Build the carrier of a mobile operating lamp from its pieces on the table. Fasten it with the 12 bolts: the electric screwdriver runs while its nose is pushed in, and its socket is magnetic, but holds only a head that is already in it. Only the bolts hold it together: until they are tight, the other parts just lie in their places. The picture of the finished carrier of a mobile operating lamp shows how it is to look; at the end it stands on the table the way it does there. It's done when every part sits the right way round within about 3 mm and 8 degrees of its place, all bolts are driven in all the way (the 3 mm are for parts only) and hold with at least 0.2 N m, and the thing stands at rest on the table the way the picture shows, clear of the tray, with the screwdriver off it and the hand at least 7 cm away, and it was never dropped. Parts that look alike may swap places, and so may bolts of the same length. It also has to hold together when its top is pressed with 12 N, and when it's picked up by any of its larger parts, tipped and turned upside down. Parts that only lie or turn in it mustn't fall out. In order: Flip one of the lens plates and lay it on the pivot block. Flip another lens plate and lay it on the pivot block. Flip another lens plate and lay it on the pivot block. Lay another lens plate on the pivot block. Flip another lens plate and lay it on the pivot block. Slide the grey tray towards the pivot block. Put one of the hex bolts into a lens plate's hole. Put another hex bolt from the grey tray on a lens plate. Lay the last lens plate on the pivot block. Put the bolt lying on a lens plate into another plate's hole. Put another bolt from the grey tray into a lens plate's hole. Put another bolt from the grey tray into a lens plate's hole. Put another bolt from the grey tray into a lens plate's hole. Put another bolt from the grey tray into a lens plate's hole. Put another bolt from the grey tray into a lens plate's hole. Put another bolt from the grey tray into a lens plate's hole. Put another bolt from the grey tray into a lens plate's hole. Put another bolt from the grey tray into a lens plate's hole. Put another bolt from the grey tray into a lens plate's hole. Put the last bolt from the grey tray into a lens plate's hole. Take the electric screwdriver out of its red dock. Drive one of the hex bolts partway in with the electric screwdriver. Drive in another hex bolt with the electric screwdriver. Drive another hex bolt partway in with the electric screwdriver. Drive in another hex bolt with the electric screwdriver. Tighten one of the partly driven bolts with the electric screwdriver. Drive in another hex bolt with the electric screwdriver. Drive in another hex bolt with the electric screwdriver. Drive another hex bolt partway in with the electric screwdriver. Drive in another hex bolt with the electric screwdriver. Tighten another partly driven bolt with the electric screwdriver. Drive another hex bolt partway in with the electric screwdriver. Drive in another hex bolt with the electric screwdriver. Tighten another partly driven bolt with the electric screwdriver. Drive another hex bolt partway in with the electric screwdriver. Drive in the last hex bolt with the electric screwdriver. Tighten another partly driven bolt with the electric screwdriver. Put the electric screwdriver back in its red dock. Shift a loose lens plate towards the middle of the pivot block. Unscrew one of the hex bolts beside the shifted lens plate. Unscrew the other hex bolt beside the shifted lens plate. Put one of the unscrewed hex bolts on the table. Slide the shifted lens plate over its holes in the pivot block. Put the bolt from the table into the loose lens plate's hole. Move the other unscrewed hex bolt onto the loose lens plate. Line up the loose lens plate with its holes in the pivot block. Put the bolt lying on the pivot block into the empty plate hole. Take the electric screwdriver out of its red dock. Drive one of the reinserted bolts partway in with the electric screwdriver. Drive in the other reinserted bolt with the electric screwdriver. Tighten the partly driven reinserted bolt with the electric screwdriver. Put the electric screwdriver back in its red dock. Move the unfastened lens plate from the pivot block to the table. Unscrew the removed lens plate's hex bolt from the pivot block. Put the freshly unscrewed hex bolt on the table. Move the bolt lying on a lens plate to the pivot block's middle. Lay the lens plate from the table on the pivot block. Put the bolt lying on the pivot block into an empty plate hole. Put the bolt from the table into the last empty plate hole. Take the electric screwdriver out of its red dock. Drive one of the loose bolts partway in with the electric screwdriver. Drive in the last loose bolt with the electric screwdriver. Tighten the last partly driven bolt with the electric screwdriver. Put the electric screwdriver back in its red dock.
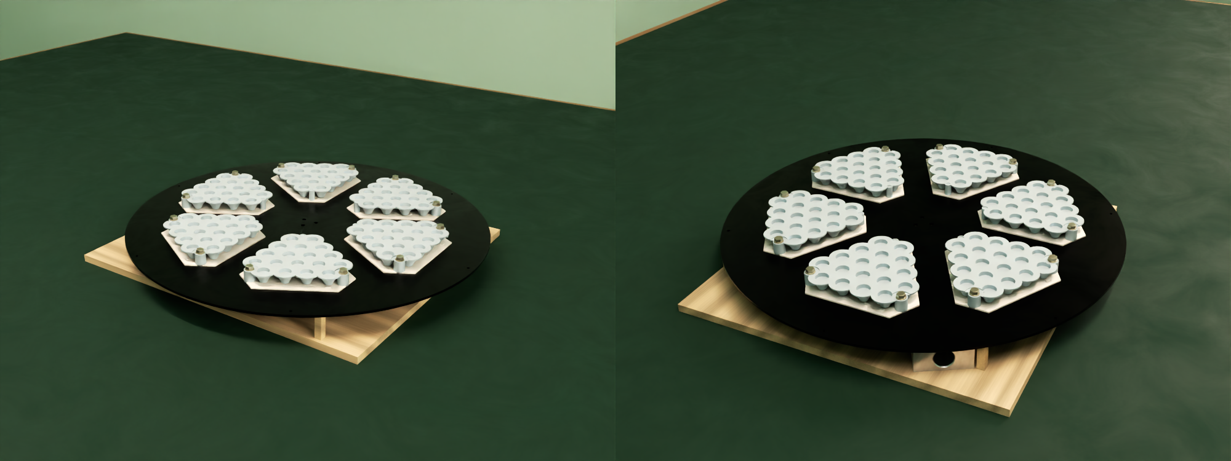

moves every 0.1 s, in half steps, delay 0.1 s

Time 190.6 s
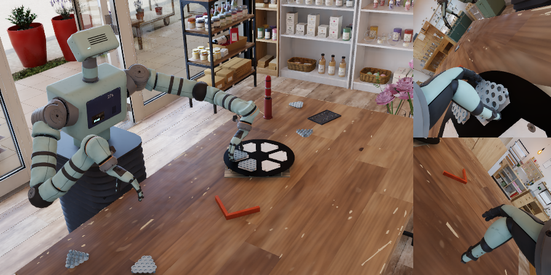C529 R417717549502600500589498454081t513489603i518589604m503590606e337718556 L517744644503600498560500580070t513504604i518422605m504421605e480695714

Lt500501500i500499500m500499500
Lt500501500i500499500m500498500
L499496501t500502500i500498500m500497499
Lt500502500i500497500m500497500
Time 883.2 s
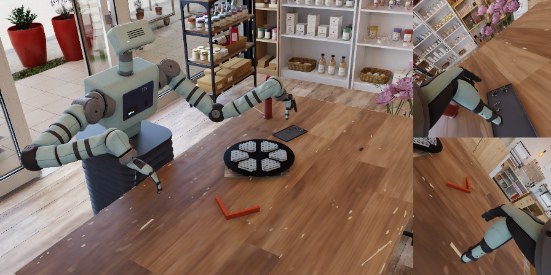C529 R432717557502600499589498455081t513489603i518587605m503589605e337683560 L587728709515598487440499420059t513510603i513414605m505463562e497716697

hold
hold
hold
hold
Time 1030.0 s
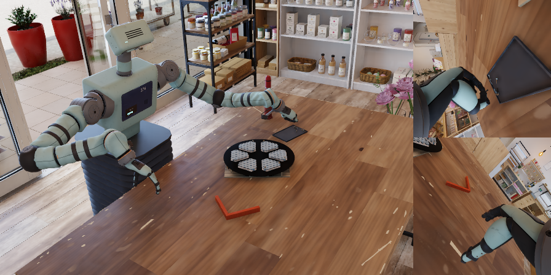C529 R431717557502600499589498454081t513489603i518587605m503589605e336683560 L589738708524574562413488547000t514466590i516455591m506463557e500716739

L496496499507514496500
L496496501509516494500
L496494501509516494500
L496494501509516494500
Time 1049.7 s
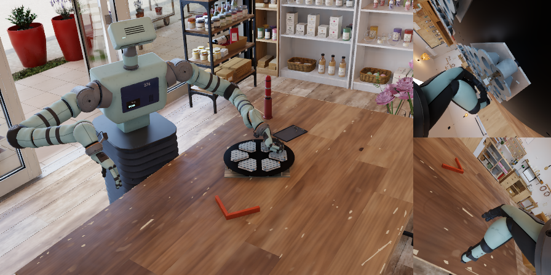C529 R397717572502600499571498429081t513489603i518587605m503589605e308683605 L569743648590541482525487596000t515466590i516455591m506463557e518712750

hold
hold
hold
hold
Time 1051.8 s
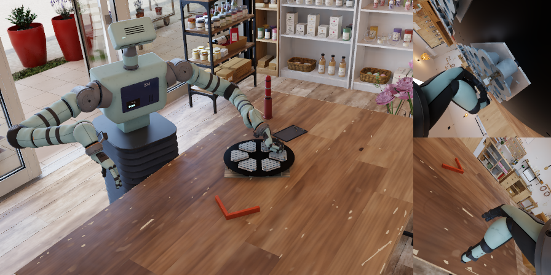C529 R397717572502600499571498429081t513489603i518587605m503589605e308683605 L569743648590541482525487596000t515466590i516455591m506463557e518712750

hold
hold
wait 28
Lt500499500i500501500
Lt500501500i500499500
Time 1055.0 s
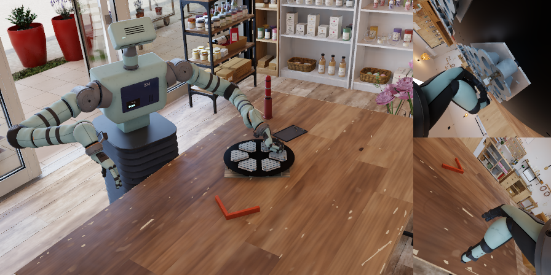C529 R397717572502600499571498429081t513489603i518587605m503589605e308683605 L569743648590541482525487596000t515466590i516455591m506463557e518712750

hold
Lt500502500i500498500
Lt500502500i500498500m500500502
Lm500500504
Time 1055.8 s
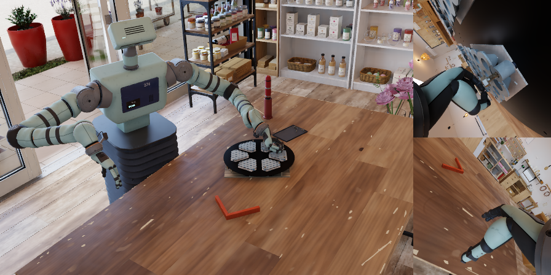C529 R397717572502600499571498429081t513489603i518587605m503589605e308683605 L568743649590541482525487596000t515468590i516453591m505463561e517713750

Lt500505500i499495500m500500501
L500496503
hold
hold
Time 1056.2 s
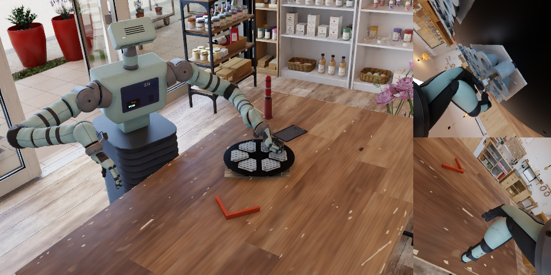C529 R397717572502600499571498429081t513489603i518587605m503589605e308683605 L568743649589541482525487596004t515473590i515448591m505463562e517712750

L499496501
L496494501
L491486503
L487478504
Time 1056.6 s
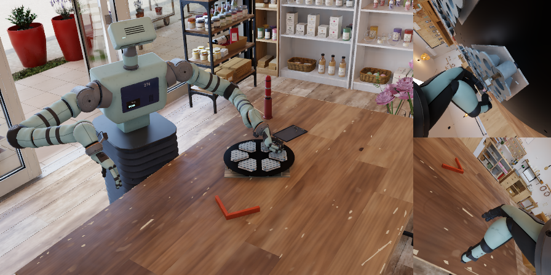C529 R397717572502600499571498429081t513489603i518587605m503589605e308683605 L568742649589541482525487596005t515473590i515448591m505463562e517712751

L484464504
L484446504
L489446503
L490456501
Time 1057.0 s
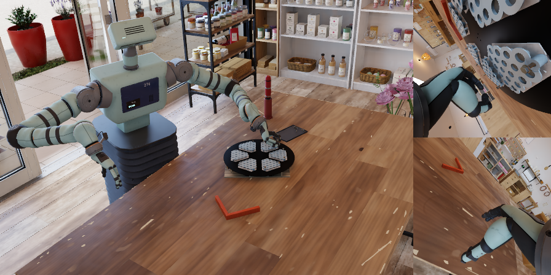C529 R397717572502600499571498429081t513489603i518587605m503589605e308683605 L565732650589541482525487596005t515473590i515448591m505463562e519708753

L493472501
L496488501
hold
hold
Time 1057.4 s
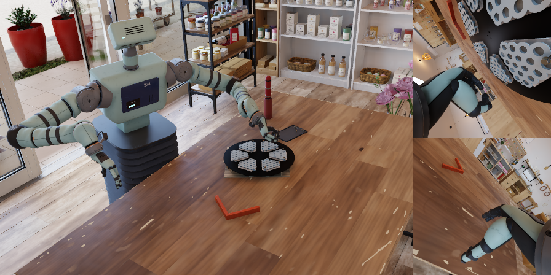C529 R397717572502600499571498429081t513489603i518587605m503589605e308683605 L564729650590541482525487596005t515473590i515448591m505463562e520706753

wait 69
L501496501500498500500
L501496501500494503500
L501496501500488508500
L503496503500482514500
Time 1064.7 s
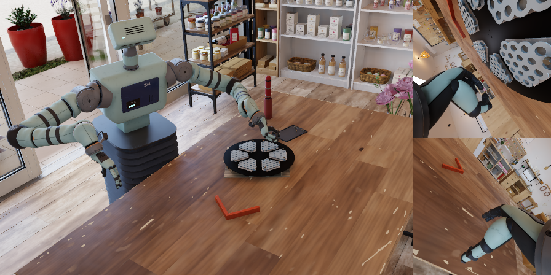C529 R397717572502600499571498429081t513489603i518587605m503589605e308683605 L564729650589544486521488597005t515473590i515448591m505463562e520707751

L506494503498476518500
L507494501497472520500
L508494503497470520500
L510494504500470520500
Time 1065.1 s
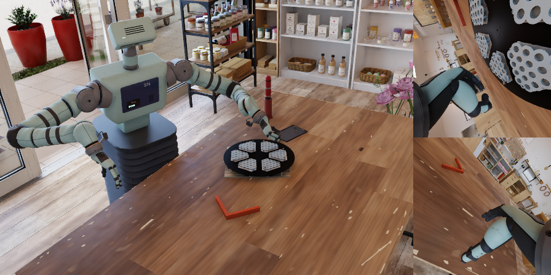C529 R397717572502600499571498429081t513489603i518587605m503589605e308683605 L567729650583556503502491600005t515473590i515448591m505463562e520710745

L511494503500470520500
L510494502497472520500
L508494503497472520500
L508494503496470518500
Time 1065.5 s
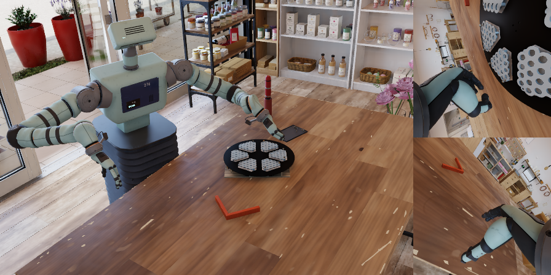C529 R397717572502600499571498429081t513489603i518587605m503589605e308683605 L569729651570569519482491598005t515473590i515448591m505463562e521712737

L511492503493470518500
L511490503490472518500
L511490503489472517500
L513488504490470515500
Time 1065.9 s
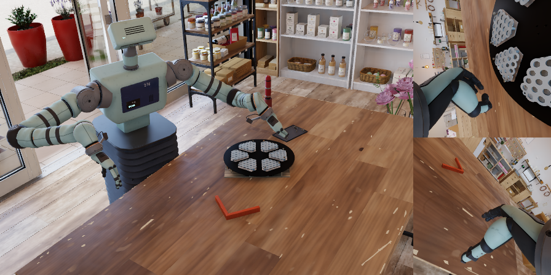C529 R397717572502600499571498429081t513489603i518587605m503589605e308683605 L572728652554579528461494592005t515473590i515448591m505463562e520714731

L511488506490470515500
L511488506489472517500
L513488504487472515500
L513490504487470515500
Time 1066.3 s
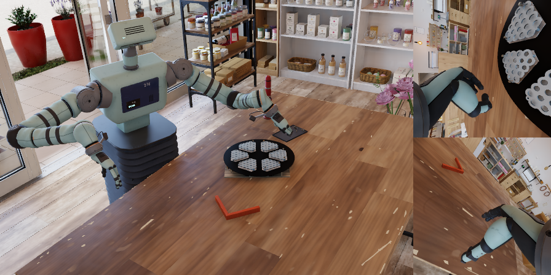C529 R397717572502600499571498429081t513489603i518587605m503589605e308683605 L575726653537588531442496581005t515473590i515448591m505463562e520714724

L510492504487470515500
L510494507487472513500
L510496507486472511500
L510500507483472508500
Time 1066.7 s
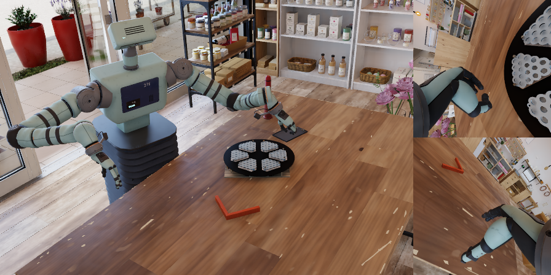C529 R397717572502600499571498429081t513489603i518587605m503589605e308683605 L577726655520594528426496567005t515473590i515448591m505463562e520715720

L510502510482472507500
L510504510482472510500
L510504507482470510500
L510502507482470507500
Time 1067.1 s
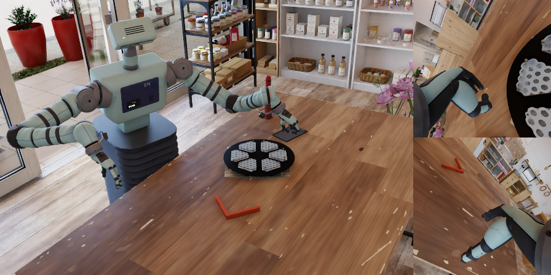C529 R397717572502600499571498429081t513489603i518587605m503589605e308683605 L580727657508598517413499549005t515473590i515448591m505463562e518716718

L508502509482472507500
L508502509483472505500
L507502507486476506500
L506502506489484506500
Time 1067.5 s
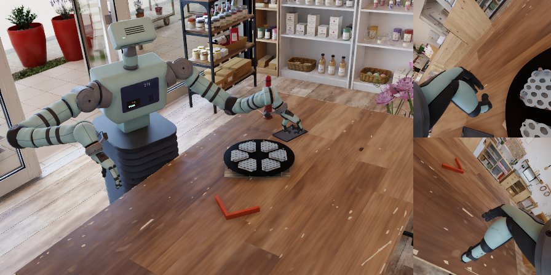C529 R397717572502600499571498429081t513489603i518587605m503589605e308683605 L581729658501600505405499530005t515473590i515448591m505463562e517718717

L504500504493490504500
hold
hold
hold
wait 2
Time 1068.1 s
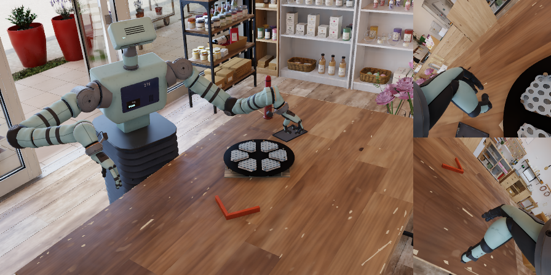C529 R397717572502600499571498429081t513489603i518587605m503589605e308683605 L582729658499600502403498526005t515473590i515448591m505463562e516718716

B500500502
B503496511
B507490527
B512485543
B515482555
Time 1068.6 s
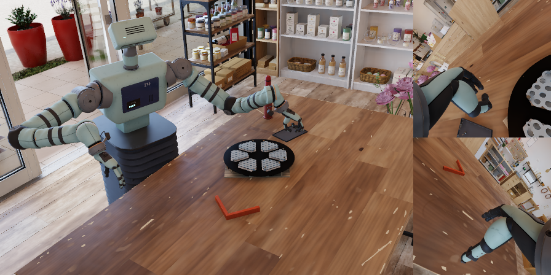C529 R404717570502600499575498433081t513489603i518587605m503589605e316684593 L584729666499600501402498520005t515473590i515448591m505463562e514718721

B517480562
B517479562
B516481556
B512485544
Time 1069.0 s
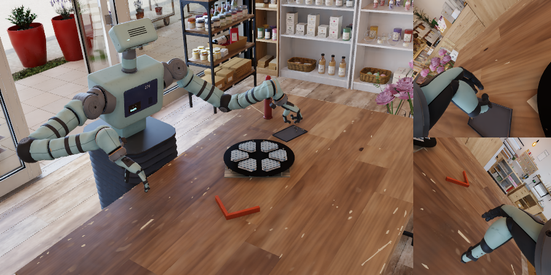C529 R428717561502600499586498448081t513489603i518587605m503589605e336683569 L586729689498600501400498502005t515473590i515448591m505463562e507718731

B507491529
B503496512
hold
hold
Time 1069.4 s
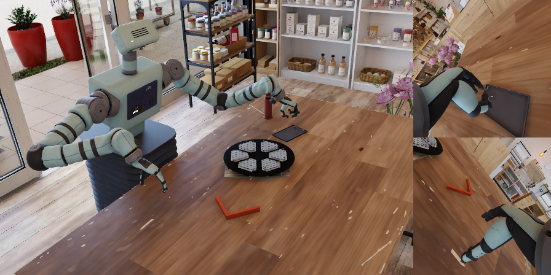C529 R437717560502600500589498455081t513489603i518587605m503589605e342683563 L585729699498600501400498494005t515473590i515448591m505463562e505719734

hold
hold
hold
hold
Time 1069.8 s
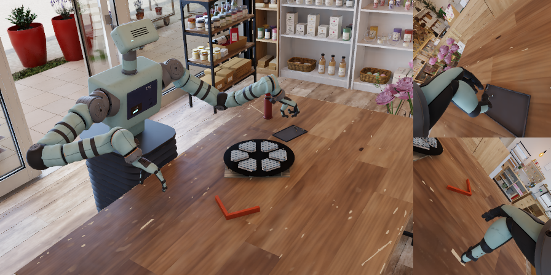C529 R437717560502600500589498455081t513489603i518587605m503589605e342683563 L586729699498600501400498495005t515473590i515448591m505463562e505718734

hold
hold
hold
hold
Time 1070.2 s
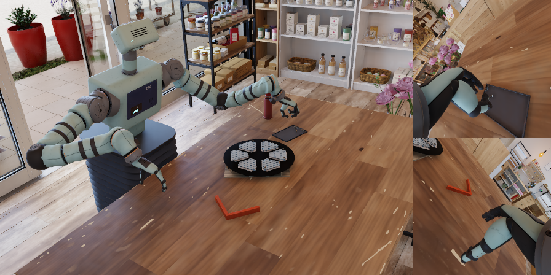C529 R437717560502600499589498455081t513489603i518587605m503589605e342683563 L585729699498600501400498495005t515473590i515448591m505463562e505718734

L499496501
L504488504499500499500e503498492
L517474509494502497500e504496479
L530458516490502493500e507494465
L538452527489502491500e509492449
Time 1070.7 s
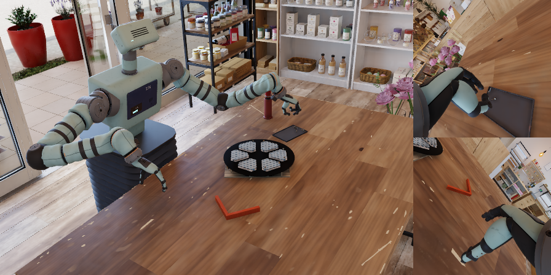C529 R437717560502600499589498455081t513489603i518587605m503589605e342683563 L590724701501600497400501496005t515473590i515448591m505463562e506718730

L539458534486504494500e509490435
L532478536486508497500e508486428
L522506529486510500500e504482424
L511530514487514504500e501480424
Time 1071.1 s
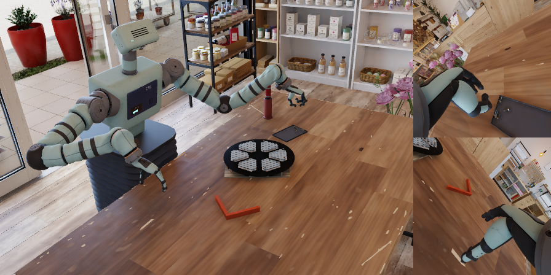C529 R437717560502600499589498455081t513489603i518587605m503589605e342683563 L597720707502599485400502501005t515473590i515448591m505463562e508715714

L499550496489518508500e497478428
L489558480491518508500e494480436
L485552470494516508500e492484449
L485538473497514506500e495488466
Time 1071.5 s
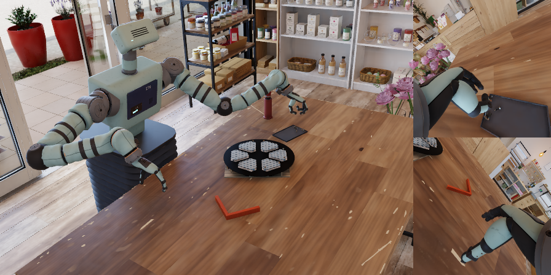C529 R437717560502600499589498455081t513489603i518587605m503589605e342683563 L596732703493597477401496515005t515473590i515448591m505463562e507711701

L490518484497508503500
hold
L497500503
hold
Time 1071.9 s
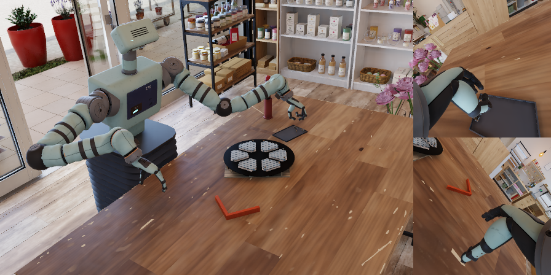C529 R437717560502600499589498455081t513489603i518587605m503589605e342683563 L595735701491597476402495518005t515473590i515448591m505463562e506710699

hold
hold
L499496501
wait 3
L499502504500502500500
L500508508500504500500
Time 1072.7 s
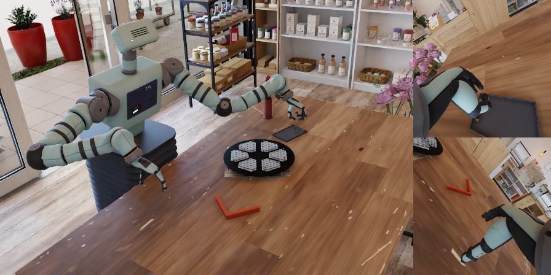C529 R437717560502600500589498455081t513489603i518587605m503589605e342683563 L595736701491597476402495519005t515473590i515448591m505463562e506710699

L503520517500508500500
L505532523500510500500
L505538528500512500500
L505540531500512500500
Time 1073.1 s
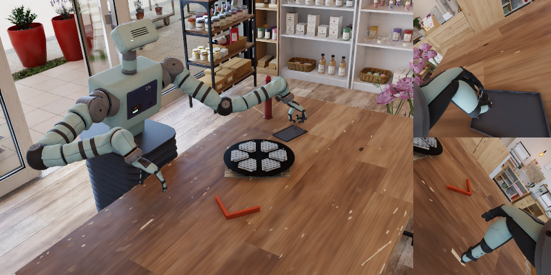C529 R437717560502600500589498455081t513489603i518587605m503589605e342683563 L596743705488597477404495526005t515473590i515448591m505463562e508711705

L503532523499510499500
L501520513499506499500
L501508507
hold
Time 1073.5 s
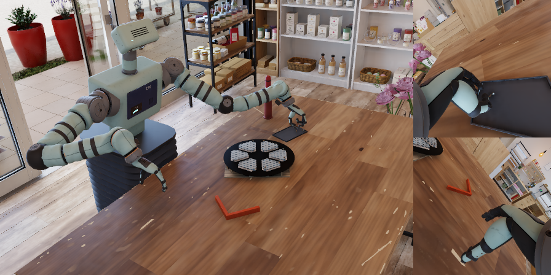C529 R437717560502600499589498455081t513489603i518587605m503589605e342683563 L597748709487597477405495531005t515473590i515448591m505463562e509712710

hold
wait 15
L497498500
L496502499
L496504496
